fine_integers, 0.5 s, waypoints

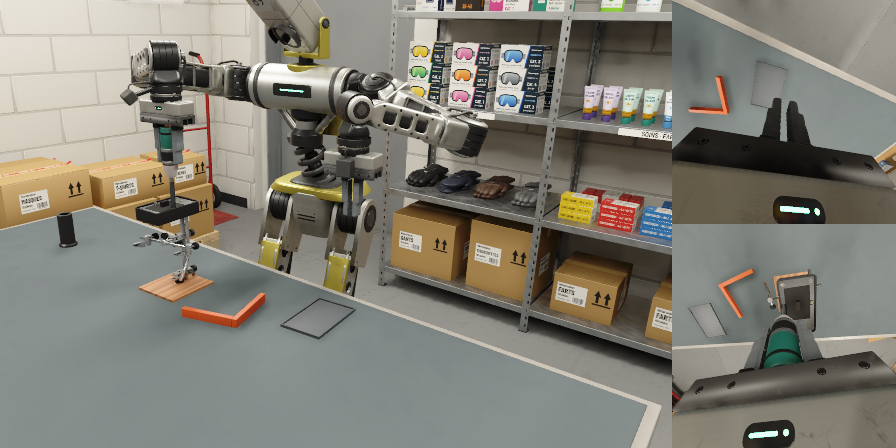R 518 -50 318, 1 0 -100, 0 -100 0, 34. L 398 330 233, 0 1 -100, 0 100 1, 10. Base. Camera 1419 835 595, -83 -44 -33, -48 88 2
51781,-4964,31843,31401,33,162,3403,39845,32986,23291,-4,-31413,-83,965,0,0,0

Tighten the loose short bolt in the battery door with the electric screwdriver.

51875,-4993,31336,31385,25,201,0,39905,32982,23262,-4,-31405,-84,983,2,0,0
